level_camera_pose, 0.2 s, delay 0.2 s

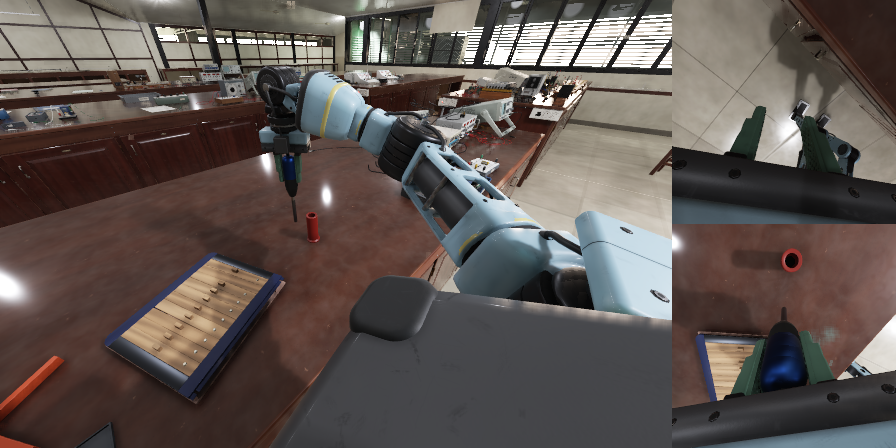R -122 260 555, -1 100 -1, 100 1 -9, 35. L -401 380 -341, 0 100 -1, 27 1 96, 40. Base. Head -54 37. Camera 542, 0 60 80, 100 0 0
R469565389499600499600501491035 L400595165500600499527501596040 B500500500 E500500

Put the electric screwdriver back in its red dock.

R478565406500600500597500475025 E501500
